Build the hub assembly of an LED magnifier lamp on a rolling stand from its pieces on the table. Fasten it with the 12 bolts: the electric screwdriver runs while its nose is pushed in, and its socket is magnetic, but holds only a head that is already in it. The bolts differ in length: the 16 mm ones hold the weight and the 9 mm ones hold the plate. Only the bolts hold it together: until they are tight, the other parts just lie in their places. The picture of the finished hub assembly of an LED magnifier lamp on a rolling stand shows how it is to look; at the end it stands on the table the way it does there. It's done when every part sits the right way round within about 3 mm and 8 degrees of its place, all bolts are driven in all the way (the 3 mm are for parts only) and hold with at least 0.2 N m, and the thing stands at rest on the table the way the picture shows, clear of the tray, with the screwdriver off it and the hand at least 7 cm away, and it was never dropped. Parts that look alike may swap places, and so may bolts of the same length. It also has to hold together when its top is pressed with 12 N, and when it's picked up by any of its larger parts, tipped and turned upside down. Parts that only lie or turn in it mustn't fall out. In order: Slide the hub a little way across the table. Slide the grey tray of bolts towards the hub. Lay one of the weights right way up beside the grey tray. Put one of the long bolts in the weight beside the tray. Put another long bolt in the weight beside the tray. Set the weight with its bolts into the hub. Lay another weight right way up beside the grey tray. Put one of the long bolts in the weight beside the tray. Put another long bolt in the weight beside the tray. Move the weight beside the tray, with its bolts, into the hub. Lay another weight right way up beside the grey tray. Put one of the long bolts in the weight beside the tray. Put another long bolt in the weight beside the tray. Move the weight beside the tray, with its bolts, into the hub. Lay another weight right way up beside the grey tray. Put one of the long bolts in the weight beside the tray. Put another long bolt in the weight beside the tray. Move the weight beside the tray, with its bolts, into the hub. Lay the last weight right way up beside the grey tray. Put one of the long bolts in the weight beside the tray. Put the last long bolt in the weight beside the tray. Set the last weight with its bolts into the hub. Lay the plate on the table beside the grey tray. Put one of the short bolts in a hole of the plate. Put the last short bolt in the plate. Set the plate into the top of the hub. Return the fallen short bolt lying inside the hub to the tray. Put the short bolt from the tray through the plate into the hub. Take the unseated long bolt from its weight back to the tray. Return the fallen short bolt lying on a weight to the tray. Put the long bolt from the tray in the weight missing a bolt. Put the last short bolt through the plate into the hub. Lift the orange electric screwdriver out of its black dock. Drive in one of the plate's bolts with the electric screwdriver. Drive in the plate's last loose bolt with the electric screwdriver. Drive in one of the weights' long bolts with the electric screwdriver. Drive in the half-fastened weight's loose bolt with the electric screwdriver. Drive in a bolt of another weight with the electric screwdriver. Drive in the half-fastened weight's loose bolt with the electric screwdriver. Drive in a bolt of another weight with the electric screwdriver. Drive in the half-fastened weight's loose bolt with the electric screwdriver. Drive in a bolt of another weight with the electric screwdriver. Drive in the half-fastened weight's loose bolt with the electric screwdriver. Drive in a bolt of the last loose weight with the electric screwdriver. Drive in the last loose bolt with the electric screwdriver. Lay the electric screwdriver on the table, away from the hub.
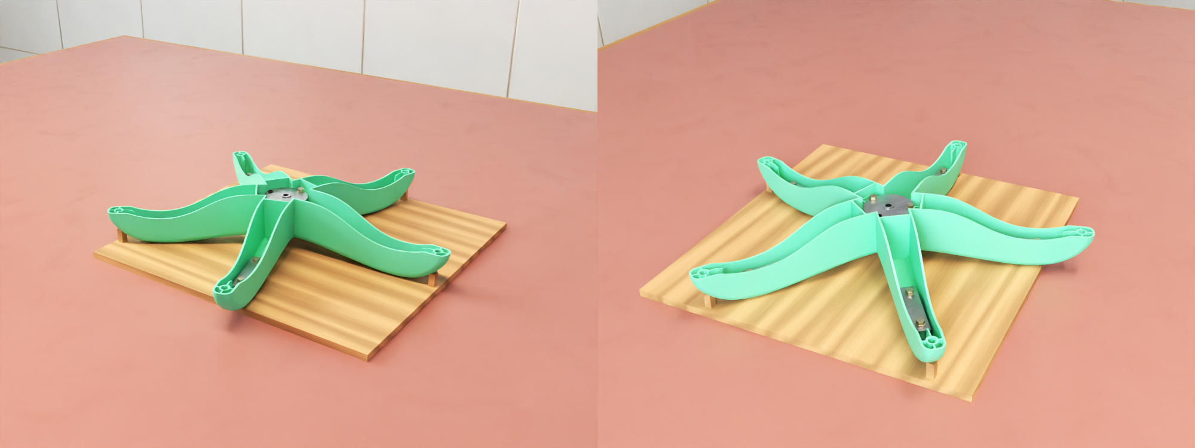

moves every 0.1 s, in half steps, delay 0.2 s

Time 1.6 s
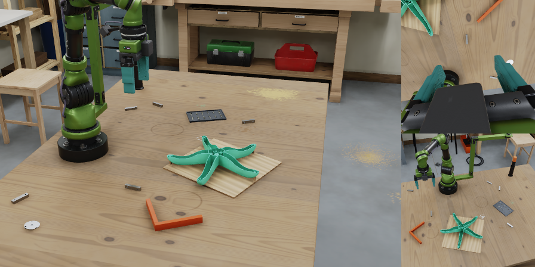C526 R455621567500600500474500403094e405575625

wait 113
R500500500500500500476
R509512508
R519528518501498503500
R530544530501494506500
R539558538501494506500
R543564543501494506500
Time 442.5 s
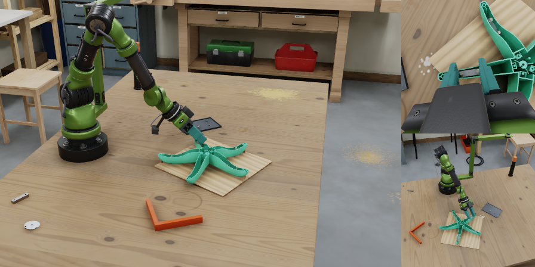C526 R500695633567574507524487404039e427585609

hold
hold
hold
R500502500500500500514
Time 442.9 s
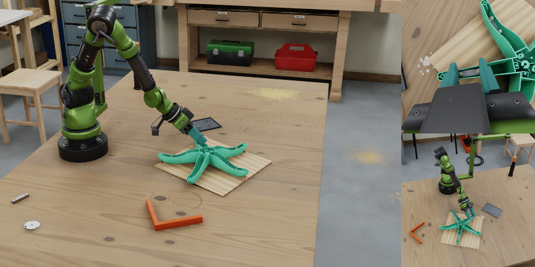C526 R500696633567573507524487404039e428586609

R500502500500500500506
hold
hold
hold
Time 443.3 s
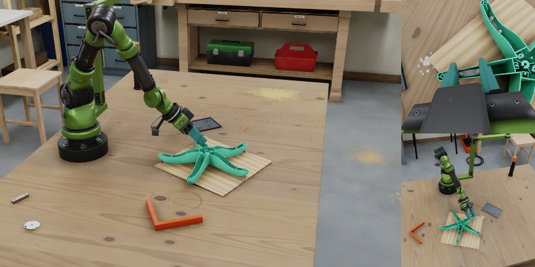C526 R500696633568573507524487404039e428586608

hold
hold
hold
R500500500
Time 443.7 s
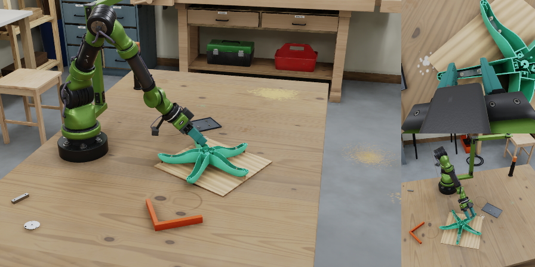C526 R500695632568573507524487404045e427586609

hold
R502498501
hold
hold
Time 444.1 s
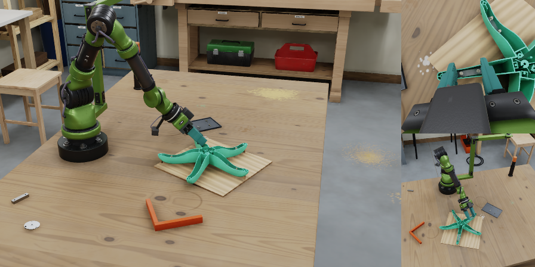C526 R500695632567573507524487404045e427586609

hold
hold
Re505484549
hold
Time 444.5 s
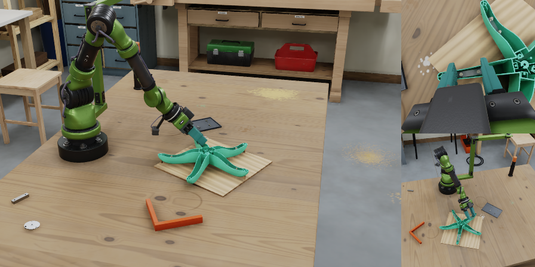C526 R500695633567573507524487404045e427586609

hold
hold
hold
R500500500
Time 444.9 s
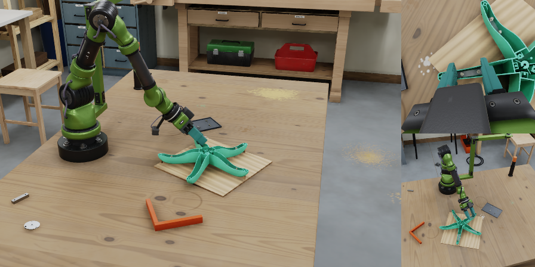C526 R500695633567573508524487404045e428584615

hold
hold
hold
hold
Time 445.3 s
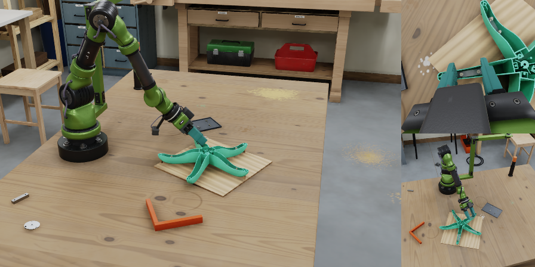C526 R500695633567573507524487404045e428584615

hold
hold
hold
hold
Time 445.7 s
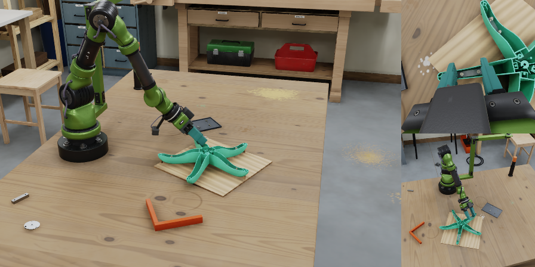C526 R500695633567573507524487404045e428584615

hold
hold
hold
hold
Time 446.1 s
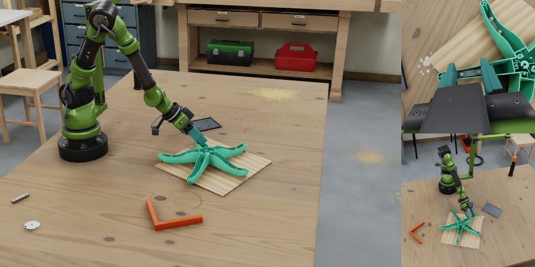C526 R500695633567573507524487404045e428584615

hold
hold
hold
hold
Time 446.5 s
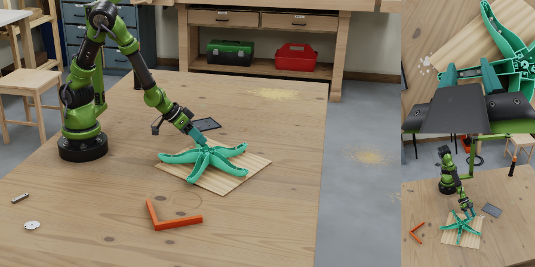C526 R500695633567573507524487404045e428584615

hold
hold
hold
hold
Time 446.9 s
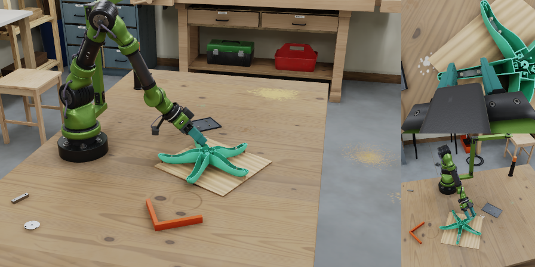C526 R500695633567573507524487404045e428584615

hold
hold
hold
hold
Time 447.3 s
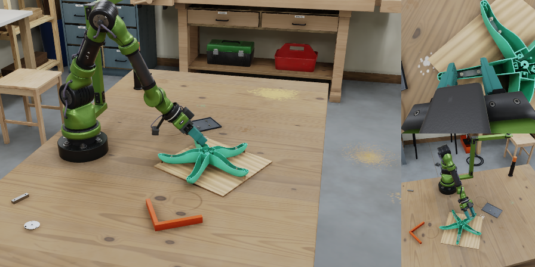C526 R500695633567573507524487404045e428584615

hold
hold
hold
hold
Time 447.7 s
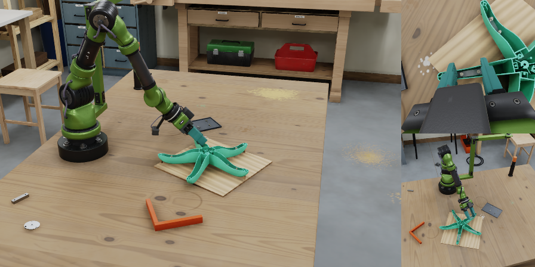C526 R500695633567573507524487404045e428584615

hold
hold
hold
hold
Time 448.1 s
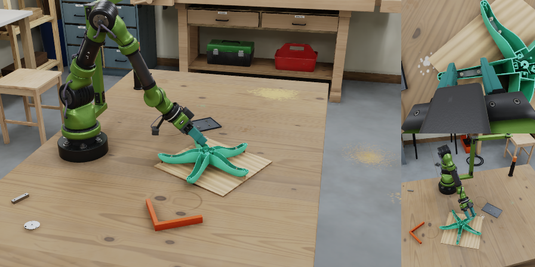C526 R500695633567573507524487404045e428584615

hold
hold
hold
hold
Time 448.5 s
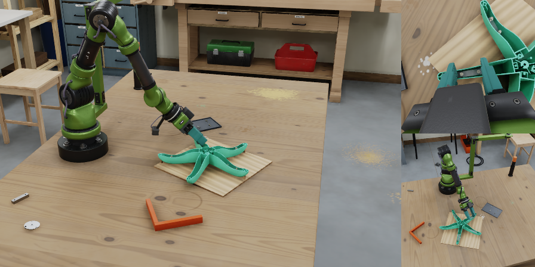C526 R500695633567573507524487404045e428584615

hold
hold
hold
hold
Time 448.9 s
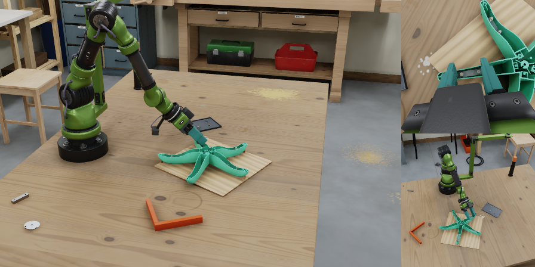C526 R500695633567573507524487404045e428584615

hold
hold
hold
hold
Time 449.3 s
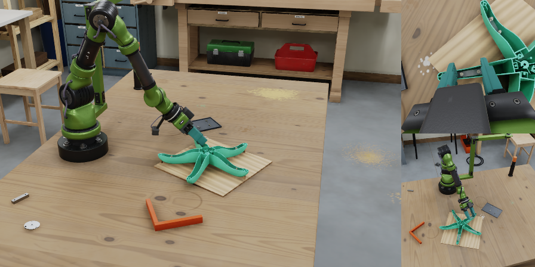C526 R500695633567573507524487404045e428584615

hold
hold
hold
hold
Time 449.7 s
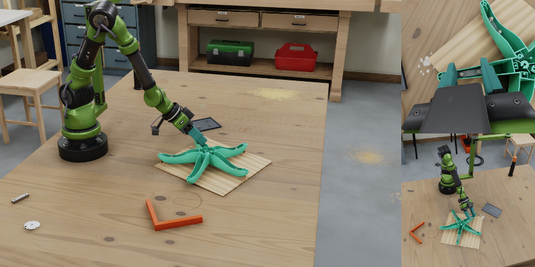C526 R500695633567573507524487404045e428584615

hold
hold
hold
hold
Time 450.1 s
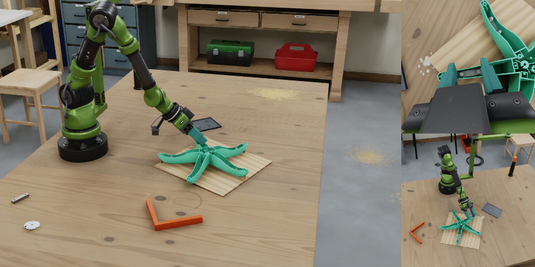C526 R500695633567573507524487404045e428584615

hold
hold
hold
hold
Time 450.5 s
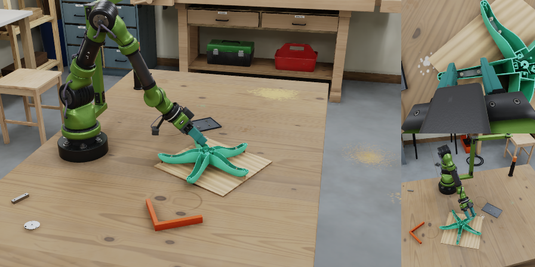C526 R500695633567573507524487404045e428584615

hold
hold
hold
hold
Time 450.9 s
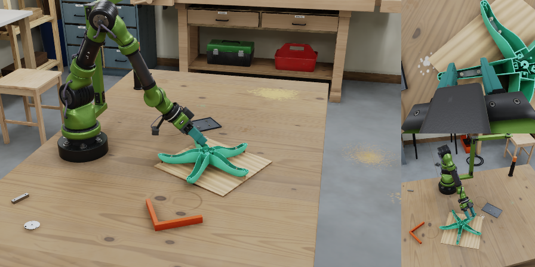C526 R500695633567573507524487404045e428584615

hold
R500488500
R500466500500500500539
R500448500
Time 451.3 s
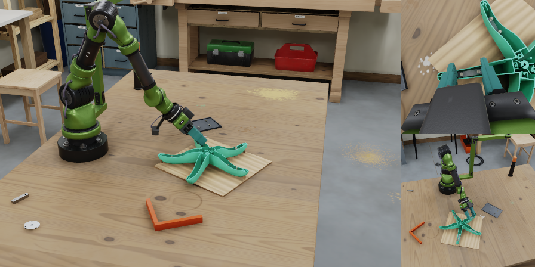C526 R500695633567573507524487404045e428584615

R500436500
R500436500
R501446498
R501466498
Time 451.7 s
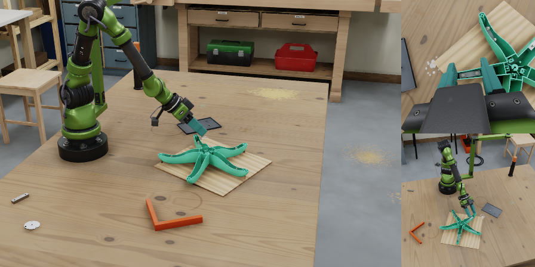C526 R500685633568573507524487404045e417578620

R500486500
hold
hold
hold
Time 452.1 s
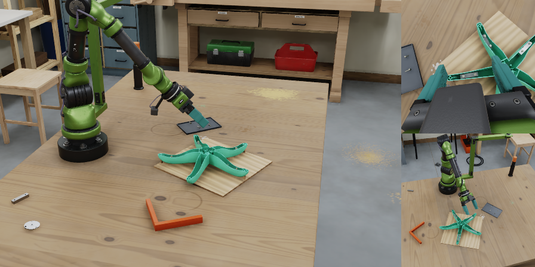C526 R500677633567574507524487404084e410576623

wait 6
R499500497501502503500
R499504487502506504500
R496508471505514503500
R492512454510524507500
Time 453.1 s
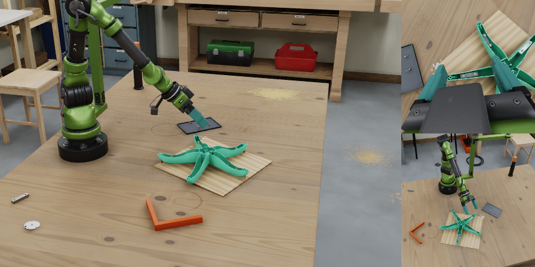C526 R500677632567574507523488404084e410576623

R486516438513534509500
R478518421517542511500
R470522408520550513500
R459526396523558516500
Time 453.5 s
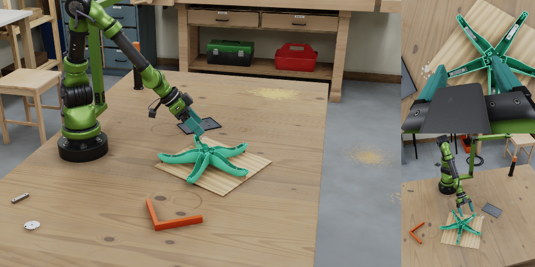C526 R497681618562578499499499400084e410577621

R446530390526566515500
R434532383526576515500
R418532382529582514500e501504484
R402532384530586513500
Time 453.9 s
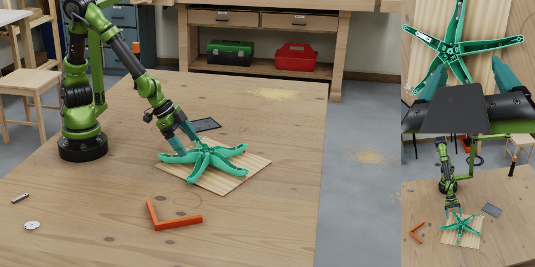C526 R486687594549586487450515415084e411577618

R385532387530592513500
R376528398531596511500
R365526410529600510500
R359522423528602509500
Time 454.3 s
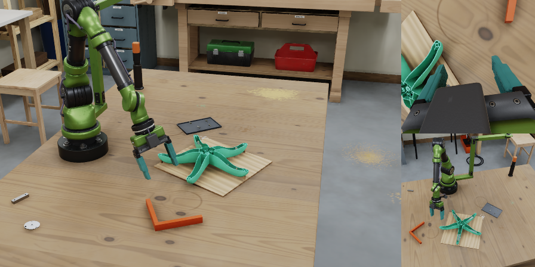C526 R465693572531593482410523462084e410578614

R353518435524604507500
R350512450523604506500
R353506464521604504500
R359502478519602503500e498506484
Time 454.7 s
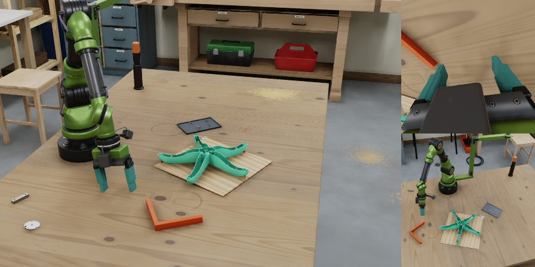C526 R430698555511598486415516550084e408580608

R366498488515596503500
R375492496512592503500
R382488503511588502500e498504489
R393486508509582501500
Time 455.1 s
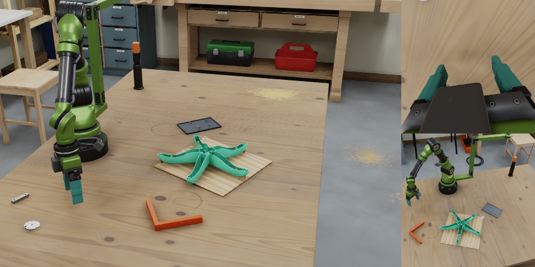C526 R403698552503600494464507593084e407581606

R407486513506574502500
R418484515504566501500e497502493
R430484515502556501500
R442486514502548501500
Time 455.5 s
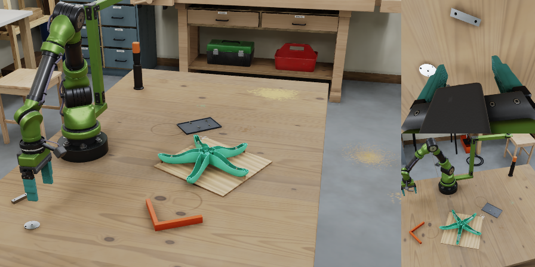C526 R381695554500600499524501597084e405582603

R453488512502540501500
R464490510500530500500e503502495
R478492507500520500500
R491496503
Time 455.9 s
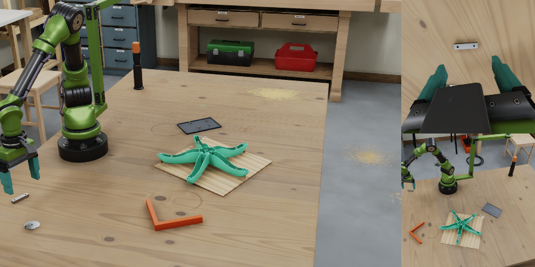C526 R369692557500600500556500583084e404582602

R497498501500502500500
R497500501
hold
hold
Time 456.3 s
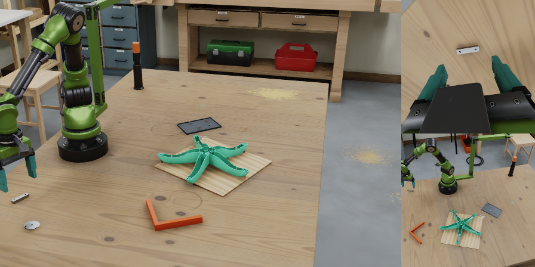C526 R366691558500600500561500579084e405582602

hold
R500502500
R500518500
R502536501
R502540501
R500536500
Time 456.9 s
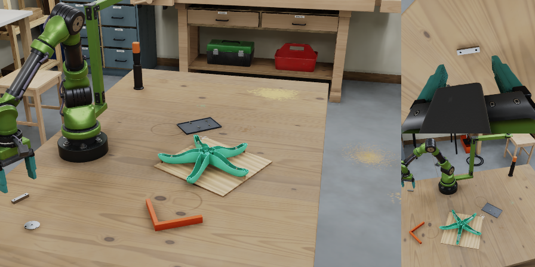C526 R366694558500600500561500579084e405584599

R500522500
hold
hold
hold
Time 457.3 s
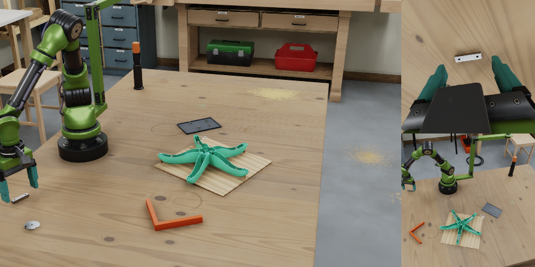C526 R366700558500600500561500579084e405586595

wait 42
R500500500500500500479
R500508500500502500500
R502522501500504500500
R501528503500504500500
R501526503
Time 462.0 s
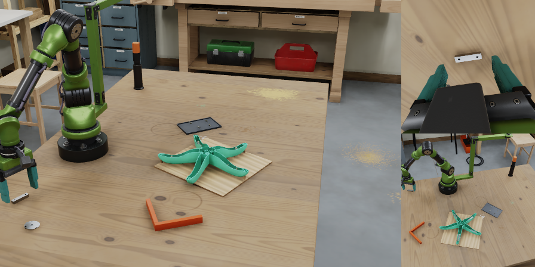C526 R366701558500600500562500578081e405587593

R500516500
R500506500500500500481
hold
hold
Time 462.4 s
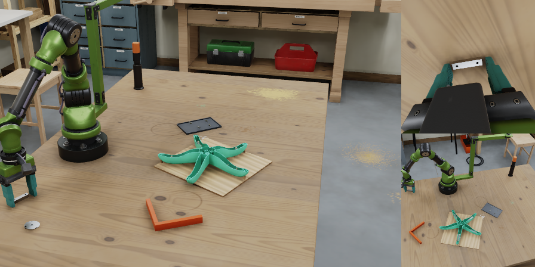C526 R367706558500600500563500578063e404588591

hold
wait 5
Re517508492
hold
hold
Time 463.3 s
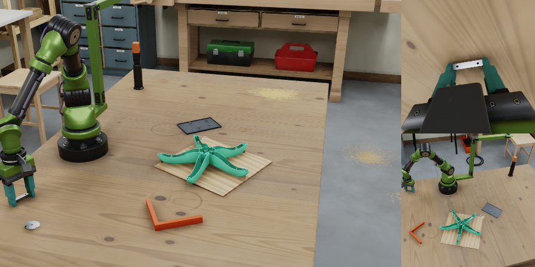C526 R367706558500600500563500578051e404588591

hold
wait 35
R501490498
R501468498
R511448495498496499500
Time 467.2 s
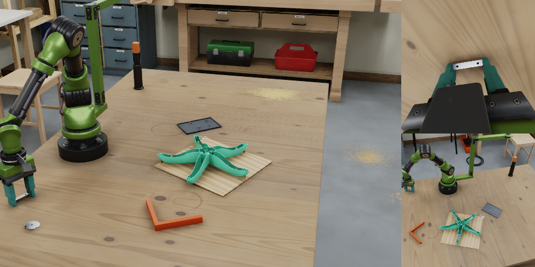C526 R367706558500600500563500578051e406589590

R533438486498488496500
R555440479497480493500
R575452478497472491500
R591466479495468489500
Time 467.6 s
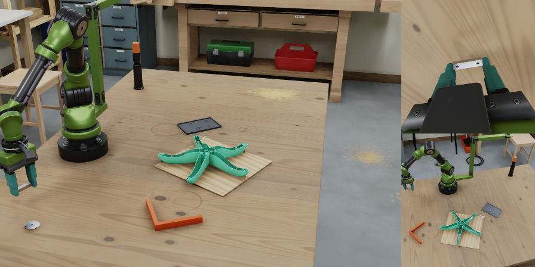C526 R373693555503600498556500583051e408583601

R596478482494466487500
R598488486496464485500
R600496490496464485500
R600498495497466486500
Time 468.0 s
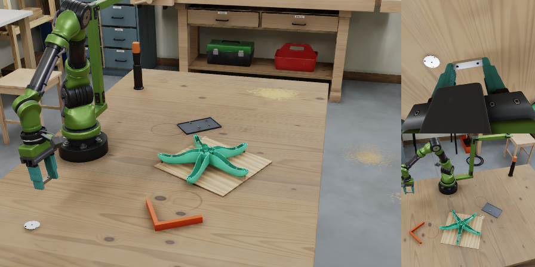C526 R391687552511599497536499593051e409580608

R598498501497466486500
R598498508497466486500
R599500513498466484500
R599500518500466486500
